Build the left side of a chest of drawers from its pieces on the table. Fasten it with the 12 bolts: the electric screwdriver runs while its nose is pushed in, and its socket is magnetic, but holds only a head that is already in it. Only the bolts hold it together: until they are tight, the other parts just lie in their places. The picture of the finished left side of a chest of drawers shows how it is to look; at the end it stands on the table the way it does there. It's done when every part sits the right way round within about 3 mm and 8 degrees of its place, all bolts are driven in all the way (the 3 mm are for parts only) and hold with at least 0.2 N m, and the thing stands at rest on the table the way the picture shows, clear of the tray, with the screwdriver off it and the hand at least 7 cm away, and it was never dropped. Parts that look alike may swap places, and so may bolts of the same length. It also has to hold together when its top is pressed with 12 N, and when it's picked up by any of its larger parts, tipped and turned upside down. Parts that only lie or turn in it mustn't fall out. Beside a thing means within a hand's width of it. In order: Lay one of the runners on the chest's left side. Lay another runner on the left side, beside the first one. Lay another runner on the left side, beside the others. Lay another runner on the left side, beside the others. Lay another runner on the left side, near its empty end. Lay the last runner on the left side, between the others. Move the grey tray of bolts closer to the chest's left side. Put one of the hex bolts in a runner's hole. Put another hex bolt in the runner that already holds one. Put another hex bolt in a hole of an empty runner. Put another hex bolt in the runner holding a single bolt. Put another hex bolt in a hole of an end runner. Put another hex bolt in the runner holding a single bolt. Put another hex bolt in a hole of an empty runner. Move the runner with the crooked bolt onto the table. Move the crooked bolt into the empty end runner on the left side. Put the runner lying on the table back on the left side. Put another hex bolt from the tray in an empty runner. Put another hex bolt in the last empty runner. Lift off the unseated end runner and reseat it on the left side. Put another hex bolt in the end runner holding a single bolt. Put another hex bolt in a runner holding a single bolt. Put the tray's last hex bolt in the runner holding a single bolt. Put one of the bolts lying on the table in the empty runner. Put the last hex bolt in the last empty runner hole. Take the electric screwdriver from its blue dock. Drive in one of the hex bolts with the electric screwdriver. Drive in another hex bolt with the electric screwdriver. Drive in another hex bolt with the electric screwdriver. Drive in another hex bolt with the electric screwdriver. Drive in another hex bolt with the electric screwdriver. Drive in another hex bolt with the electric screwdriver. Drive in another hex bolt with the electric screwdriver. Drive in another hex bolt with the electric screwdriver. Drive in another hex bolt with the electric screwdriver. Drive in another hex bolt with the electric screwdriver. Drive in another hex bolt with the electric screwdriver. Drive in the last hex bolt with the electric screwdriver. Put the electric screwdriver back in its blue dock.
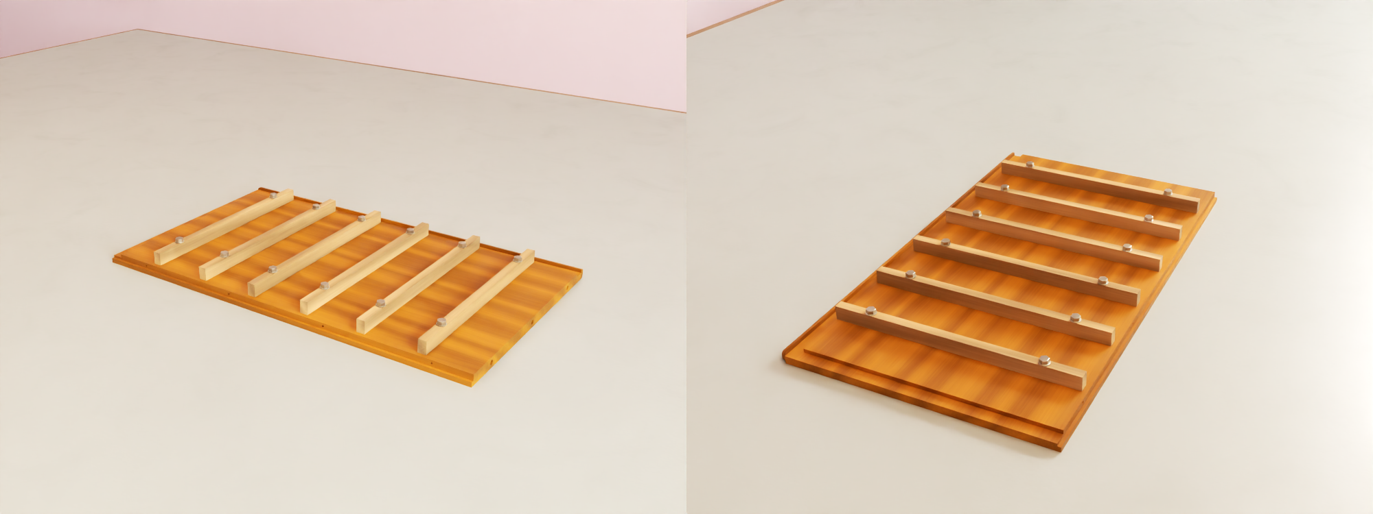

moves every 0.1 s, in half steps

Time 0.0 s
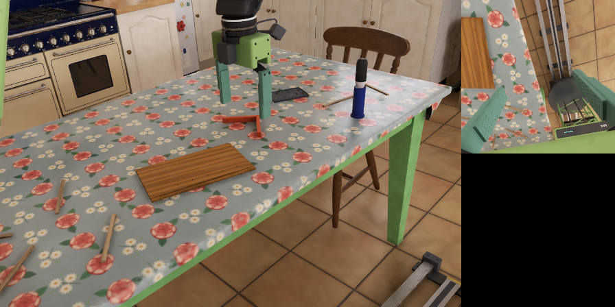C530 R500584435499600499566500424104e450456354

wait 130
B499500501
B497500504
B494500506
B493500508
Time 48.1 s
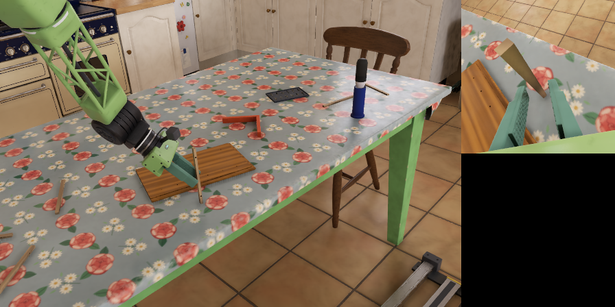C530 R470643461569572493487502401030e409502403

R500498498500538500500
R500502498498538500500
R502502498498538500500
R502502500500538500500
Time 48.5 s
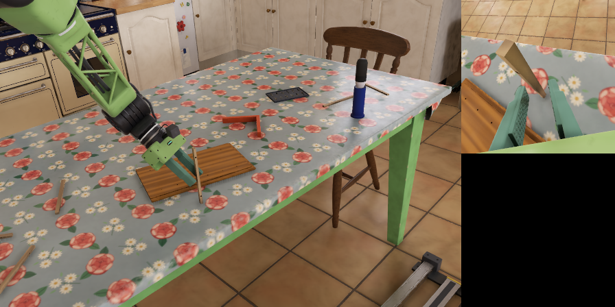C530 R469644461565572476464501407030e410508407

R500500498500540500500
R500500498500540500500
R500500498500538498500
R500502498500538498500
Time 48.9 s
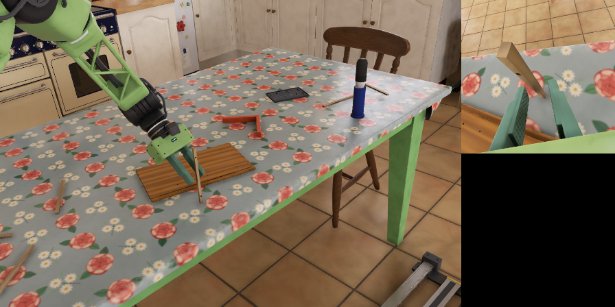C530 R469644460554572456436502423030e413515411

R500502498498538500500
R499500496500538500500
R500502498500534500500
R500500498500530500500
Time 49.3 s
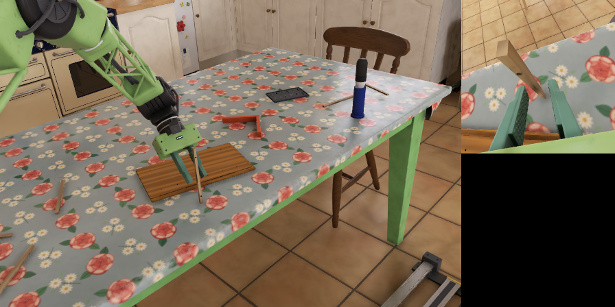C530 R468644460542572445420502441030e418521413

R500500500500524500500
R498502500500516500500
R498500500
hold
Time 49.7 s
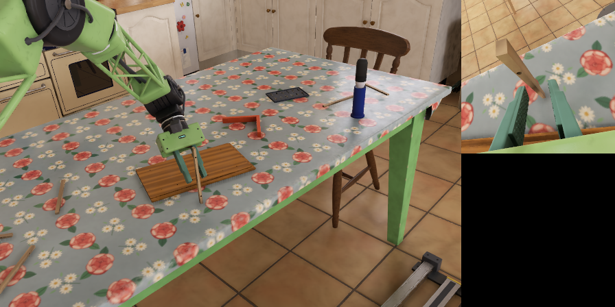C530 R468644460535572440413502451030e420524414

hold
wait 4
R500500500500500500470
hold
hold
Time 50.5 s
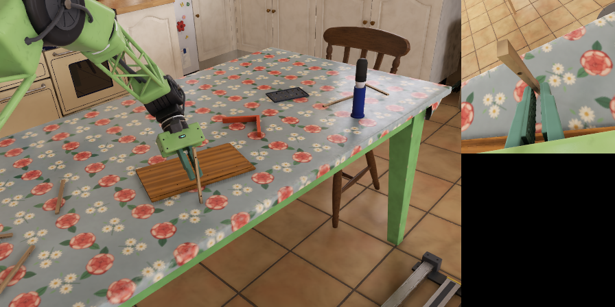C530 R468644460535572440413502451009e420524414

hold
hold
hold
hold
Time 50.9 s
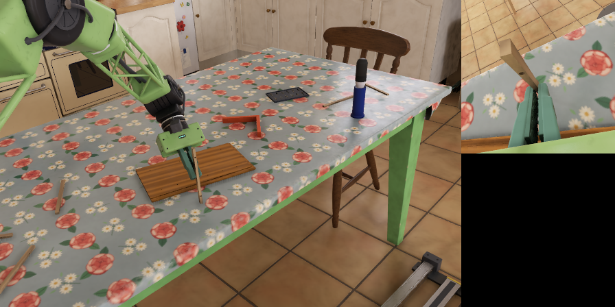C530 R468644460535572440413502451004e420524414

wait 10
R500498500
R500492500
R500482500
R500470500
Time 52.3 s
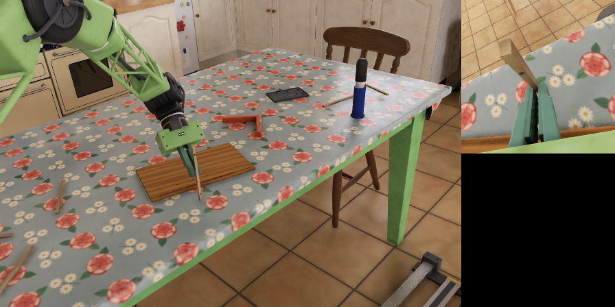C530 R468641460535572440413502451004e420523414

R498464502502502502500
R495470509509502505500
R493480517516500510500
R490492528525500514500
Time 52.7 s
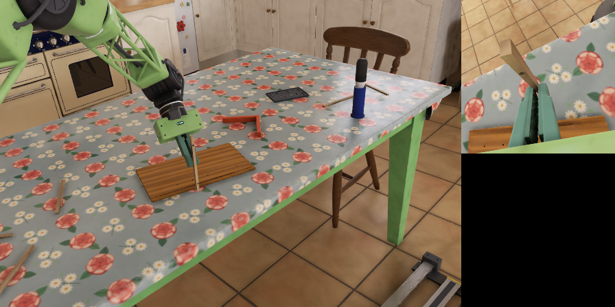C530 R467636463531578446413501451004e420517411

R490504536531502515500
R488512540535502517500
R484514541537502518500
R484514539537502518500
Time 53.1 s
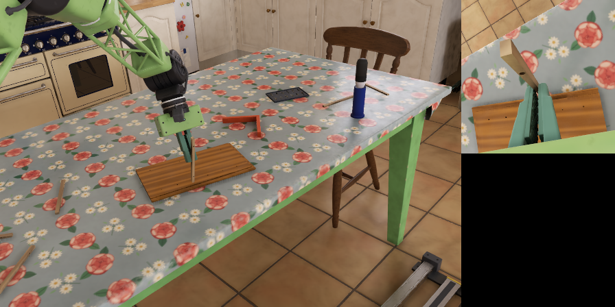C530 R464638471520592467412503453004e422511406

R484516539537500518500
R484512539538500520500
R484512539538502520500
R486514541535502519500
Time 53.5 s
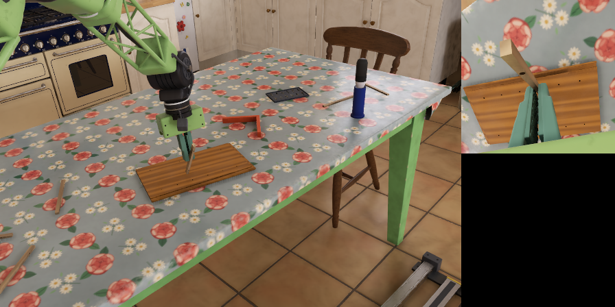C530 R461641479507599492411503455004e425506401

R484514541535500519500
R486512539538500520500
R486512537538502520500
R485512535535502519500
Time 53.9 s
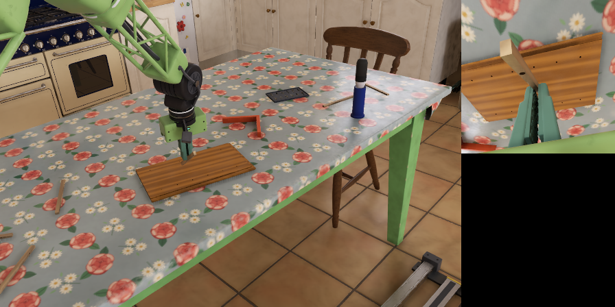C530 R458643488493598518410502456004e429504398

R487514532533502517500
R489512530531502515500
R491512530528502514500
R488510528527500514500
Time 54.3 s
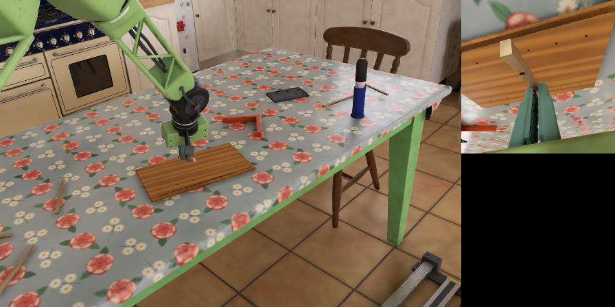C530 R455646493484592536410502457004e433505397

R490508526527500514500
R490508524527500514500
R490510524527502514500
R490514526527502514500
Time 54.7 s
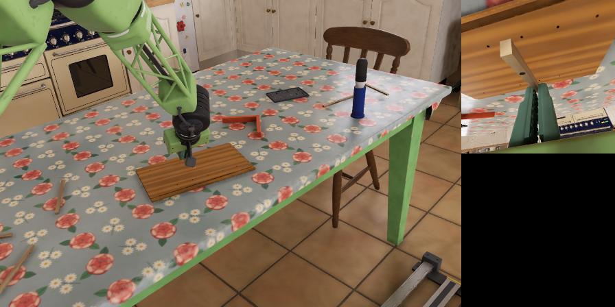C530 R453647499476581553409501458004e436508398

R492516526526500512500
R493518519522500511500
R496518513515500508500
R499516506
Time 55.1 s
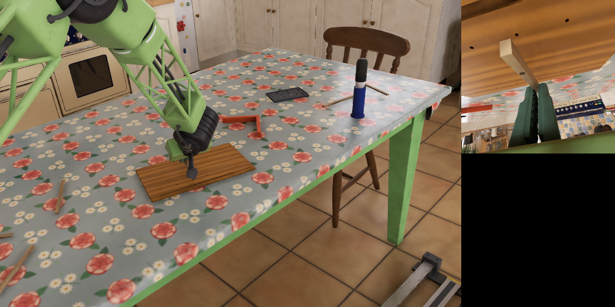C530 R452651503470570565409501458004e440514400

R503514504502500502500
R502506502
hold
hold
R500500500
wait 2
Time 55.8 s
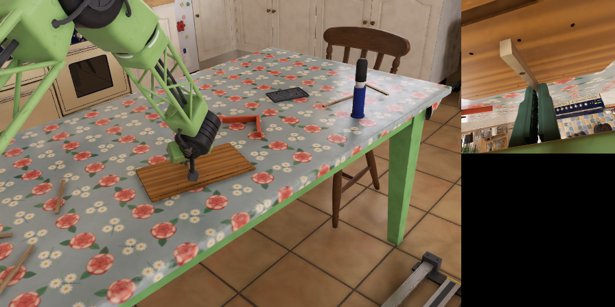C530 R452653504470570565409500458004e441515401

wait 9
R500506500
R498512498
R498514498
R500514500
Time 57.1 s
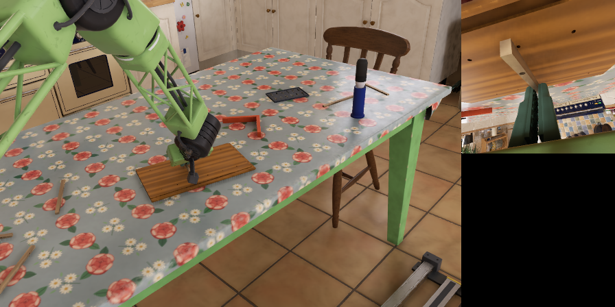C530 R452654503470570565409500458004e441517402

R500514500
R498516500
R498510500
hold
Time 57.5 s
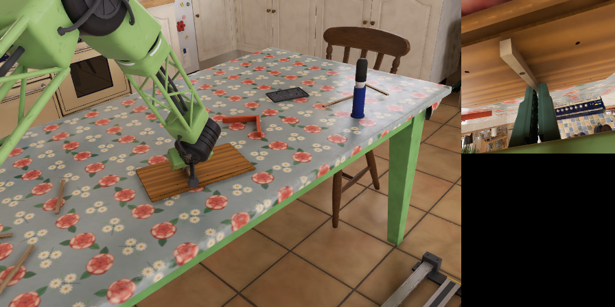C530 R452657504470570565409500458004e441519403

hold
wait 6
R500502500
R500504502
hold
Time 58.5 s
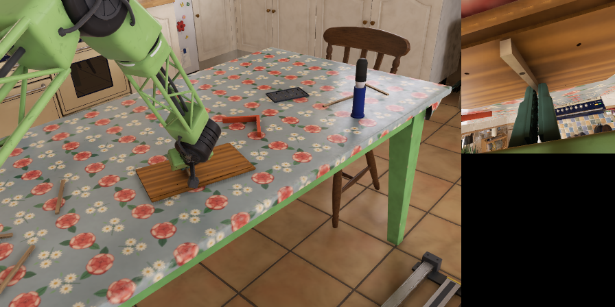C530 R452658504470570565409500458004e441519403

hold
R500502500
hold
R502504500
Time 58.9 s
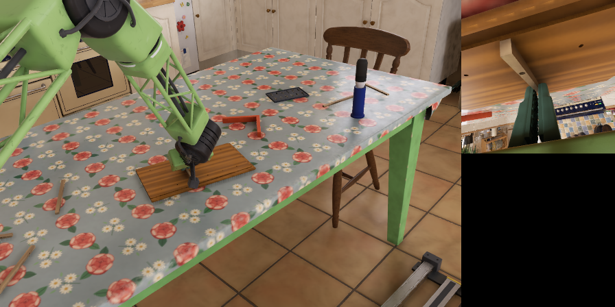C530 R452658504470569565409500458004e442519403

hold
hold
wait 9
R500504500500500500514
R500504500500500500512
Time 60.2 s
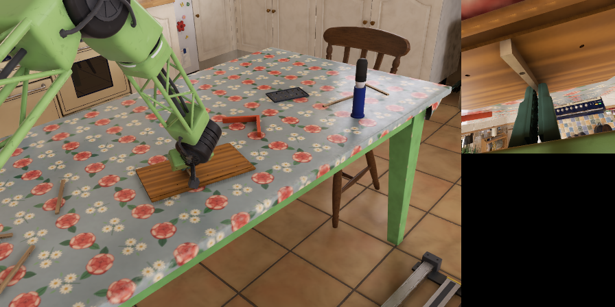C530 R452658504470569565409500458006e442520403

hold
hold
hold
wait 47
R498502502
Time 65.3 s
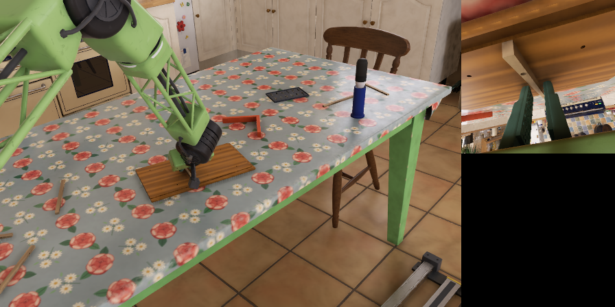C530 R452658504470569566409500458018e442520403

R498498502
R498490500
R500478500
R502470500
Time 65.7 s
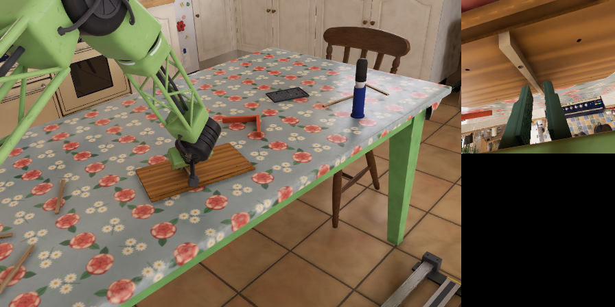C530 R452656504470569566409500458018e441518402

R502468502
R500468500
R498474500
R498482500
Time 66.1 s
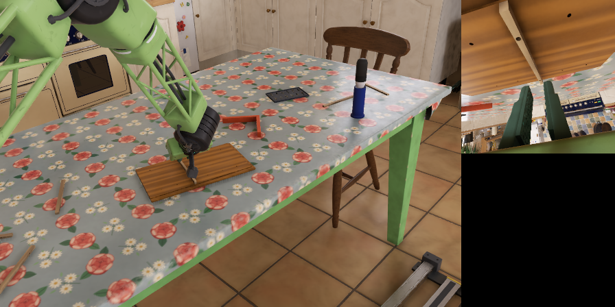C530 R452649504470569565409500458018e440513400

hold
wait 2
R500500500
hold
B496502504
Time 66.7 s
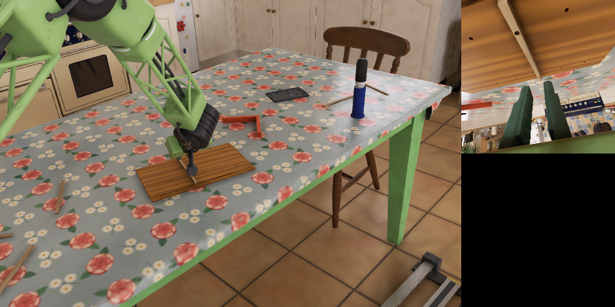C530 R452648504470569565409500458018e440513400

B485506515
B470512530
B458518541
B454520545
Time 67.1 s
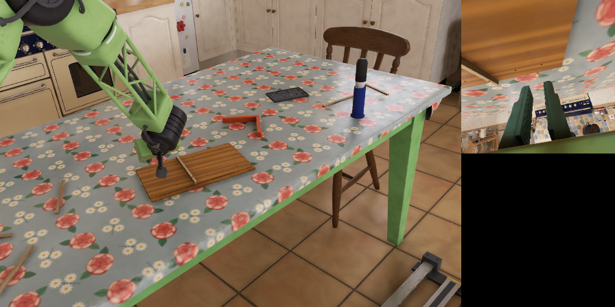C530 R430648503466569563412500453018e420513397

B459519541
B472516530
B488508514
hold
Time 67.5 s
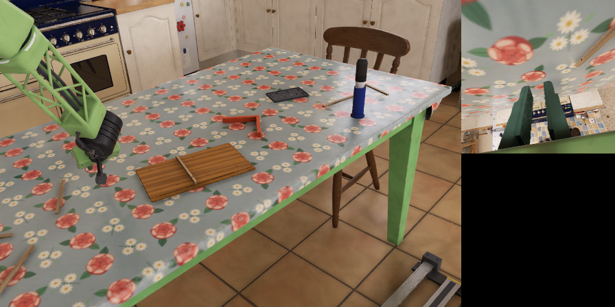C530 R388648497460570560418501443018e394513393

hold
hold
hold
hold
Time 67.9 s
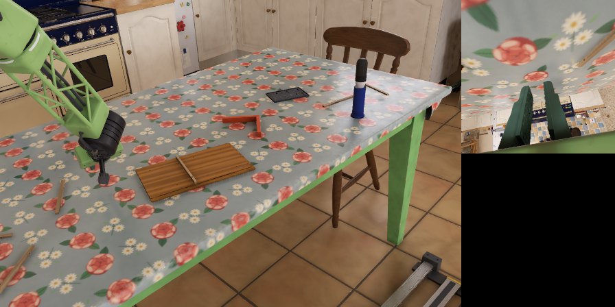C530 R390648498460569560417500444018e396513393

hold
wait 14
R496500499500502500500
R489500494500504500500
R477500483500510500500
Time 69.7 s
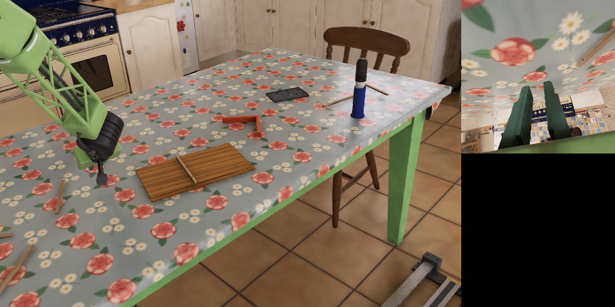C530 R389648497460569560417500445018e395512393

R463500473500518500500
R450500465500522500500
R445502462498524500500
R443504460498524500500
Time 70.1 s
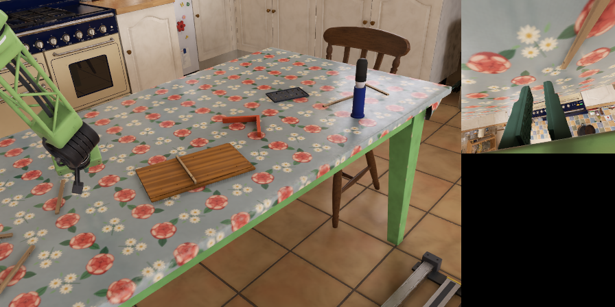C530 R381648492468569565410500456018e386506391

R443504460498524498500
R447502462498522498500
R459504470500518500500
R473502482500512500500
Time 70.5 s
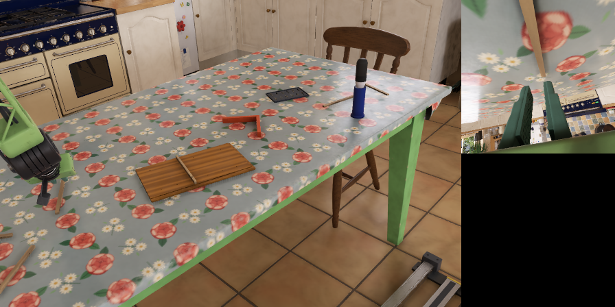C530 R369649483480570569404500473018e374501390

R487502492500506500500
R495500497
hold
hold
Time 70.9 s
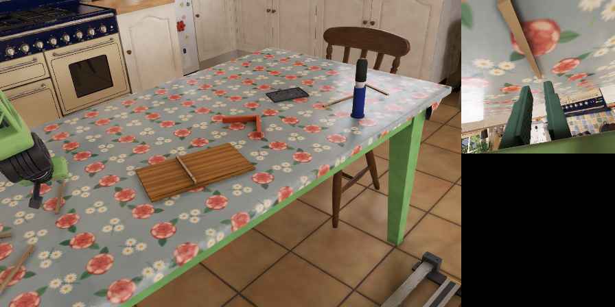C530 R367649482482570570403500475018e372500390

R500500500
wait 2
R500504500
R500510500
R498520502
R498532502
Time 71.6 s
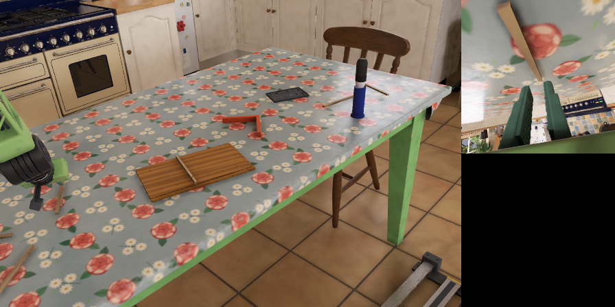C530 R367652482482570570403500475018e372502391

R500538502
R502534502
R502522502
R502514500
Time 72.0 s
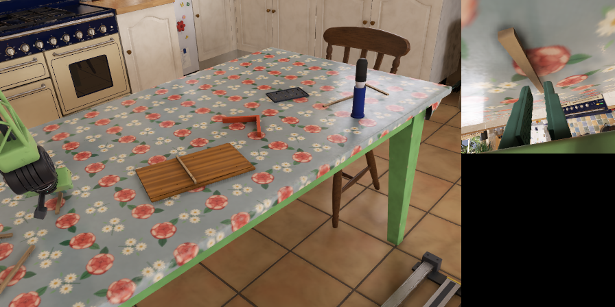C530 R367658483482570570403500475018e373507394

R500512500
hold
R498504500
hold
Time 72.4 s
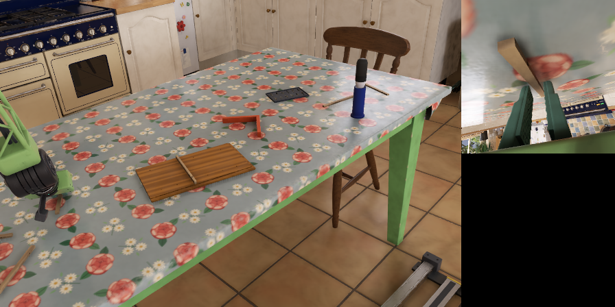C530 R367660483482570570403500475018e373508395

hold
hold
hold
hold
hold
R500500500500500500482
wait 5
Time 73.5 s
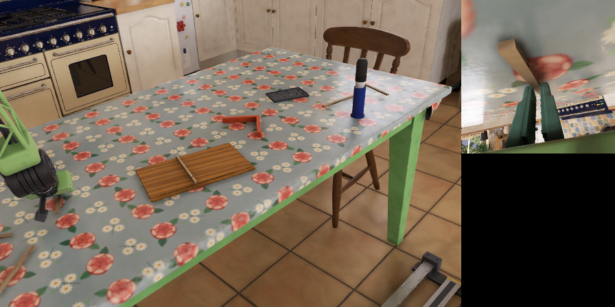C530 R367660483482570570403500475009e373509395

hold
hold
hold
hold
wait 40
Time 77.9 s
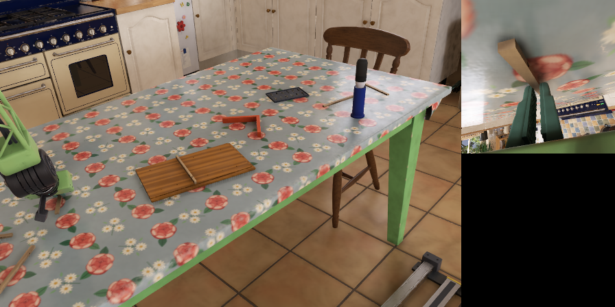C530 R367660483482570570403500475008e373509395

R500494500
R502488500
R504478497498498500500
R506474497498494500500
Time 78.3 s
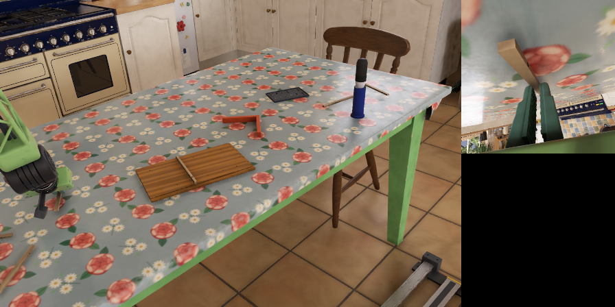C530 R368657482482570569403500474008e373507394

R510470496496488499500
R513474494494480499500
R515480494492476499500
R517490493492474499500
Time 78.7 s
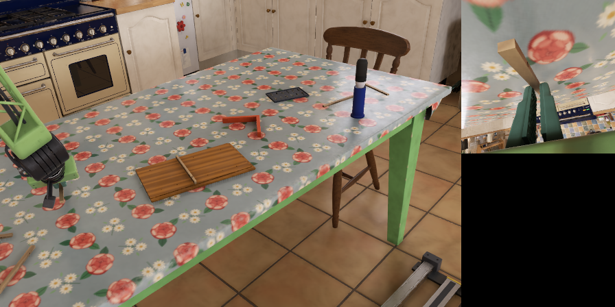C530 R371652481473573562408499461008e378502390

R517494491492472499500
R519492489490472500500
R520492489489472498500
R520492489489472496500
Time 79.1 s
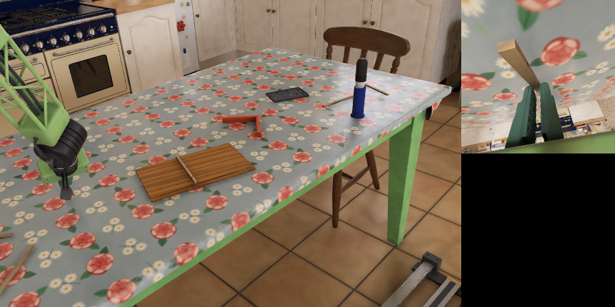C530 R375650479462578550418497443009e384502389

R521492491489472494500
R521492491487472492500
R523490490486472490500
R523490490486470488500
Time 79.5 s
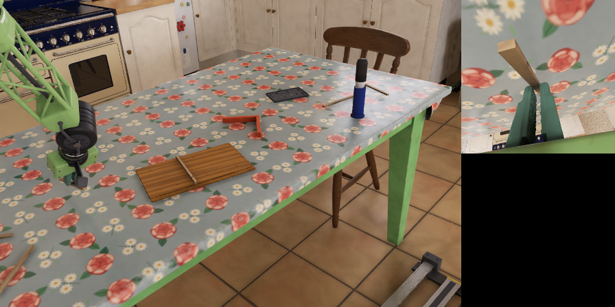C530 R379649477459584536429496429009e388502388

R526490488485470484500
R528494487485470482500
R529494489485470480500
R531492489486470476500
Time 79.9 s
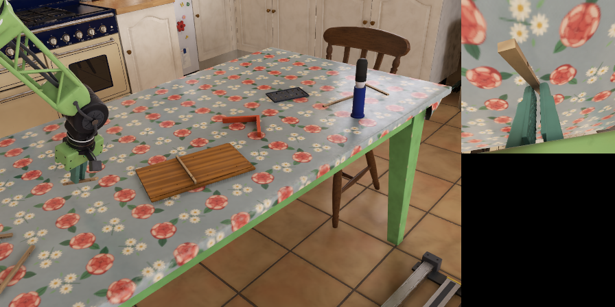C530 R385647474464591518446495416008e388503388

R530492487488472474500
R532492487490474473500
R531494489491474471500
R531490489493474469500
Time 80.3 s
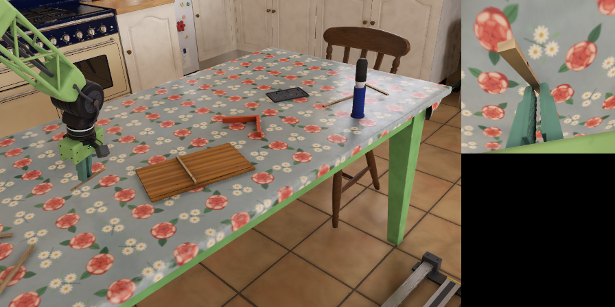C530 R393645471483598504465498406008e385502389

R531488489495476468500
R531490489499476468500
R531490489501476467500
R531488489501478467500
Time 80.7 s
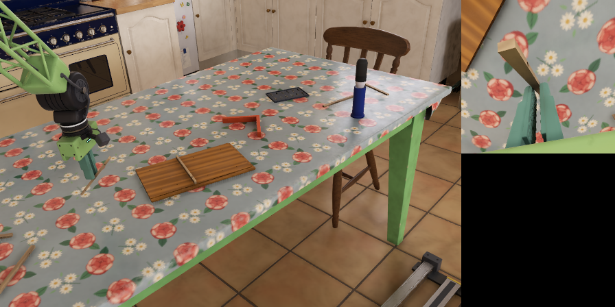C530 R400643469505600503482503402008e380499387

R531490491501480465500
R529490493501480465500
R527490492498484464500
R527490490496488462500
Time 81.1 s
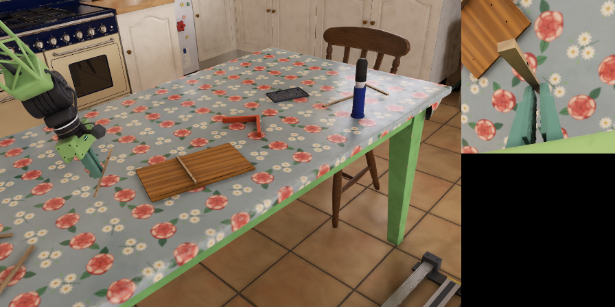C530 R407641467530595504495506400008e375497386

R527492492496488460500
R527492492496490460500
R525492492496490462500
R525494492496490462500
